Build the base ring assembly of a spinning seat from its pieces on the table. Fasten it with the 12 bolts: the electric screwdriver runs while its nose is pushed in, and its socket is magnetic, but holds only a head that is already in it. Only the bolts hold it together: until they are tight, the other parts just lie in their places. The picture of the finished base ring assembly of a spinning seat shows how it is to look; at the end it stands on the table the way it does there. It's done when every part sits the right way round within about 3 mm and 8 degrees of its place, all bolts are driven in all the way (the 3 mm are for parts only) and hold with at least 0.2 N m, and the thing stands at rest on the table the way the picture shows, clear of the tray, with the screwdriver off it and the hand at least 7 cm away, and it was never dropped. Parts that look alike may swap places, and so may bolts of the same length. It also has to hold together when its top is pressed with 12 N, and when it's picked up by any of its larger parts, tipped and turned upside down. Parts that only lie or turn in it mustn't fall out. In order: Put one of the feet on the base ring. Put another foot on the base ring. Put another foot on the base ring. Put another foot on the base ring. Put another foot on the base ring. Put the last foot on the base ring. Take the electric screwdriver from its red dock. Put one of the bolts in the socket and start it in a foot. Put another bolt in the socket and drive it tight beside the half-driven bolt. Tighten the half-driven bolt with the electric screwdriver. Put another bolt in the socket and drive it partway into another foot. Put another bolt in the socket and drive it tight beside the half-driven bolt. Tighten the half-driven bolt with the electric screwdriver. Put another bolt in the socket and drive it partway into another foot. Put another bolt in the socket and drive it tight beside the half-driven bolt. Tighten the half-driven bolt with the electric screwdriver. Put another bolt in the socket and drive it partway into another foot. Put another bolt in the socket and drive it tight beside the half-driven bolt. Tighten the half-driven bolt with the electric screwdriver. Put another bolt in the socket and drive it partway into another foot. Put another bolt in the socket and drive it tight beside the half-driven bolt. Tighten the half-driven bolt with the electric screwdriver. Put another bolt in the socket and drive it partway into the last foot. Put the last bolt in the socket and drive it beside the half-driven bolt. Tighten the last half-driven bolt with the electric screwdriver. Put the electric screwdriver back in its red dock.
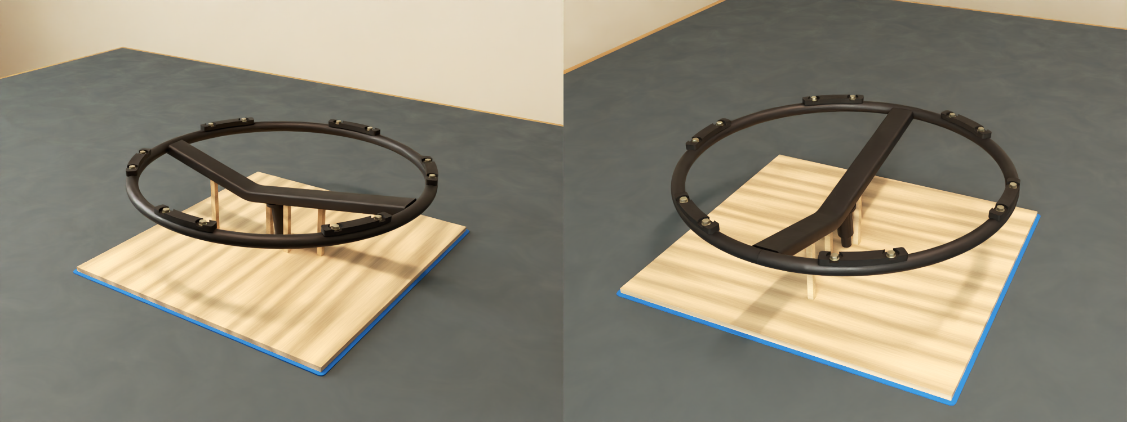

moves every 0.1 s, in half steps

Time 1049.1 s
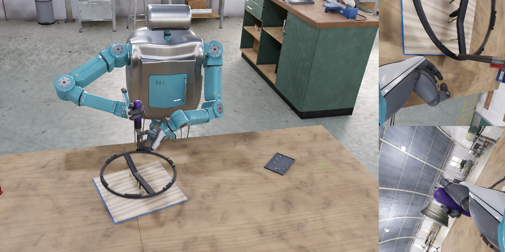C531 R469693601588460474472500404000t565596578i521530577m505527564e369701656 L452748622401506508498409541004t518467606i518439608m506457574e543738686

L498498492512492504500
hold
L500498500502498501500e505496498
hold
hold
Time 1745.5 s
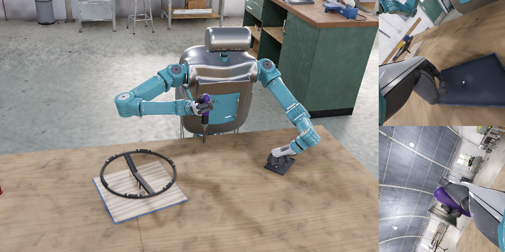C531 R538674589587455482476492403000t567595578i521530575m505528563e439715647 L613768610496600500599504490000t518460605i519447607m506455563e647733672

R539476537484476491500 L490466497490496497500
R545472543484472491500 L481466497485494494500i501503498
R549474549484468491500 L474470497478490490500
R550478554483466493500 L467478498472488489500
R555486555484466496500e542538482 L463482496468488487500
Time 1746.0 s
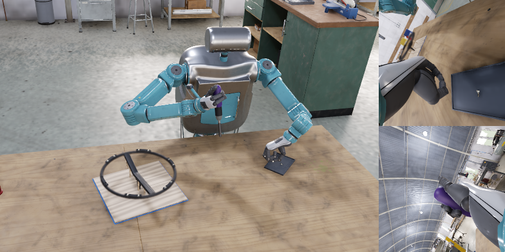C531 R550668603584447513502479402000t567595578i521530575m505528563e446723643 L607760608505598481600495498000t518460605i519447607m506455563e650734675

R557490554483466498500 L463482496468488487500
R562498554485466503500e556548485 L462484495468488487500
R565508551486468509500e564554487 L462486495468488487500
R573518546491472513500e568546487 L463486496468486487500
R579528534496476516500e562526481 L465484497468488487500
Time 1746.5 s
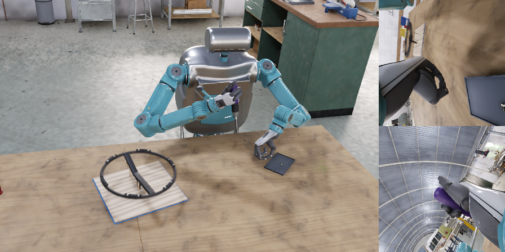C531 R568671618579454542530470410000t567595578i521530575m505528563e462736639 L598756605521587455598483514000t518460605i520447607m506455563e651738678

R579526522500484516500e531464464 L467484498470488488500
R574528506504494518500e505414453 L467488498472490489500
R564526487509504516500 L468486496472490489500
R558526465516514516500 L466484495471488487500
R546526452520522513500 L464484494469488486500
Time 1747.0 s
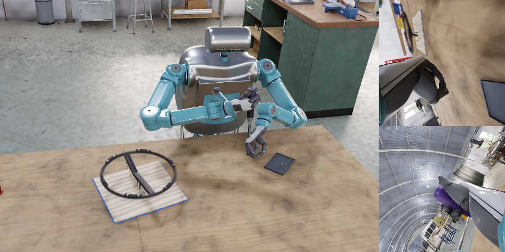C531 R586678616584461538534482408000t567595578i521530575m505528563e469720629 L590751604536569437593478529000t518460605i520447607m506455563e647741677

R529524450520524509500 L463484493468488487500t501497499
R513520459518520505500 L461486492468488487500
R502518471512516502500 L463486493466486486500
R494516485508510502500 L463486493466486486500
R491512495 L464488494466488486500
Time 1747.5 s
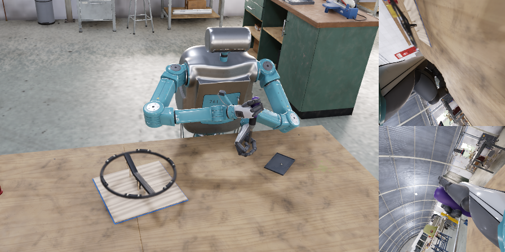C531 R589683608589460522521495402000t567595578i521530575m505528563e472714626 L580746601551543426586478547000t518459605i520447607m506455563e637745675

R491508500 L463488493467488485500
L464486492467486485500
L465486490466486486500
L466486491468488487500e458502489
L467486494470488488500
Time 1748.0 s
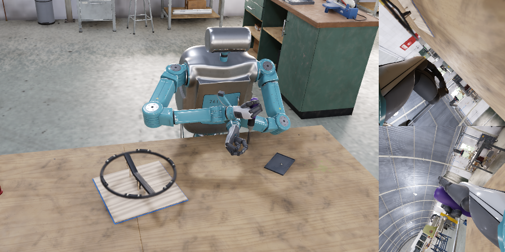C531 R588684608589460521521495402000t567595578i521530575m505528563e471715627 L572741599564513424577483562000t518459605i520447607m506455563e625747672

L470486493473490487500
L476490494478492490500
L484492496483494493500
L489496499
L496498500496500498500
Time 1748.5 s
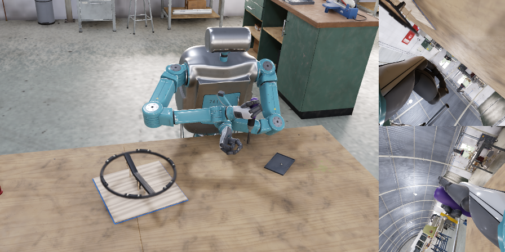C531 R588684608589460521521495402000t567595578i521530575m505528563e471715627 L567739597569497427572488569000t518459605i520447607m506455563e617747670

hold
hold
hold
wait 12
R494498499
R478496490
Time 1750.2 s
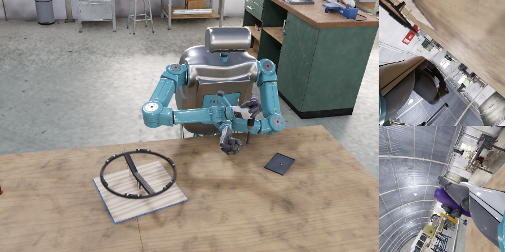C531 R587684607589460521521495402000t567595578i521530575m505528563e471715627 L567739597569497427572489568000t518459605i520447607m506455563e618747670

R462498482
R452502476
R457508479
R475516487
R492516493
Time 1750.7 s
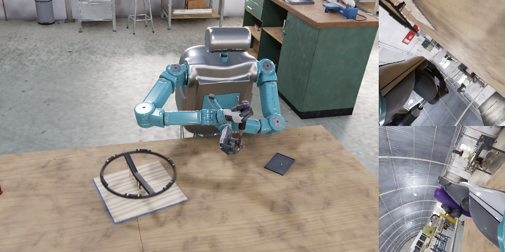C531 R578686602589460521521495402000t567595578i521530575m505528563e462718631 L567739597569497427572489568000t518459605i520447607m506455563e618747670

hold
hold
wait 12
R500500500
R500502500
R502508501
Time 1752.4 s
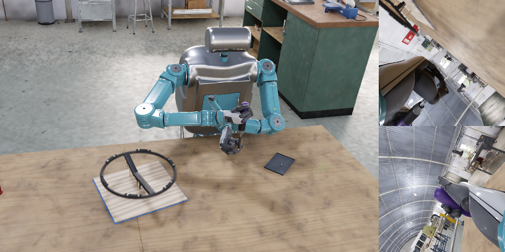C531 R578687602589460521521495402000t567595578i521530575m505528563e462719631 L567739597569497427572489568000t518459605i520447607m506455563e618747670

R502512501
R502514501
R503514499
R503514499
R502512501 Li500504498
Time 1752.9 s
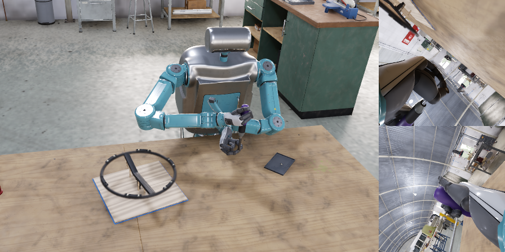C531 R578690602589460522521494402000t567595578i521531575m505528563e463721632 L567739597569497427572488568000t519459606i520446607m506455563e618747670

R500502500500500500500
R498494499
R496490500
R496488500 L500496500
R496488498 Lt499497499
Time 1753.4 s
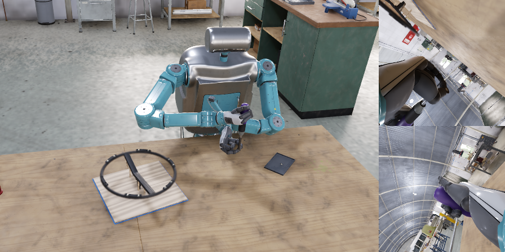C531 R578688602589460522521495402000t567595578i521531575m505528563e462720632 L567738597569496427572489568000t519460606i519447607m506455563e618747670

R498484499
R499484502
R499486502
hold
hold
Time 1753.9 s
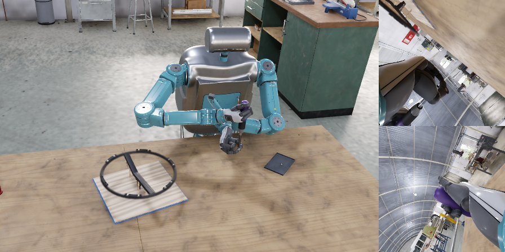C531 R577685602589460521521494402000t567595578i521531575m505528563e462718631 L567739597569497427572489568000t518460606i519447607m506455563e618747670

hold
hold
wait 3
R503500499 L500502500500512500500
R503502499 L502502501498526499500
R504502497 L504500502496534498500
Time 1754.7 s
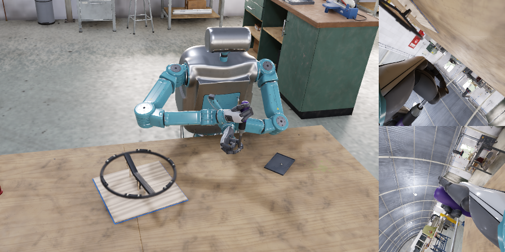C531 R578686602589460522521494402000t567595578i521531575m505528563e462718631 L567739597559496420580489559000t518460606i519447607m506455563e622747671

L502498501498536499500t500496498e570482506
R500500500 L500498500498536499500
R500502500 L502500501496536498500
R500502500 L504500502496536498500
L504498500498534499500
